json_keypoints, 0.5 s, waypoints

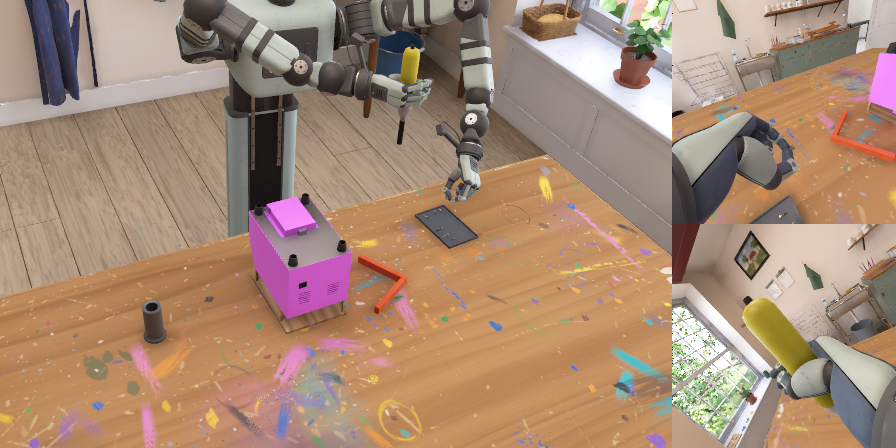R 555 151 482, 2 100 3, 100 -2 0, 0, tips 11 45 98, 18 41 105, 3 37 103, -10 36 100. L 550 264 149, 8 -59 -80, -100 -6 -6, 0, tips 15 -34 90, 16 -44 91, 5 -38 53, -9 -36 47. Base. Camera 1753 -579 1218, -71 32 -63, 37 93 7
{"right": {"points": [552.8, 31.4, 477.3, 544.8, 151.5, 481.5, 564.8, 151.1, 481.5], "thumb": [11.3, 44.6, 98.3], "index": [17.7, 41.1, 104.6], "middle": [2.9, 36.7, 102.5], "ring": [-9.6, 36.3, 100.1]}, "left": {"points": [539.9, 335.0, 245.1, 539.5, 263.1, 148.5, 559.5, 264.2, 149.7], "thumb": [14.8, -34.0, 89.8], "index": [15.9, -44.5, 90.9], "middle": [5.4, -37.9, 52.5], "ring": [-8.5, -35.9, 47.2]}, "base": [0.0, 0.0, 0.000]}

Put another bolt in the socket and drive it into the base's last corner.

{"right": {"points": [552.7, 31.4, 478.5, 544.5, 151.5, 482.0, 564.9, 151.2, 482.1], "thumb": [18.4, 62.6, 88.3], "index": [15.8, 21.0, 93.5], "middle": [4.6, 31.6, 99.6], "ring": [-9.5, 36.4, 100.0]}, "left": {"points": [543.8, 333.3, 243.2, 546.3, 242.9, 163.6, 566.1, 244.9, 164.4], "thumb": [14.8, -37.7, 88.5], "index": [16.9, -39.1, 87.3], "middle": [5.4, -37.1, 53.2], "ring": [-8.5, -35.2, 47.4]}, "base": [0.0, 0.1, 0.000]}
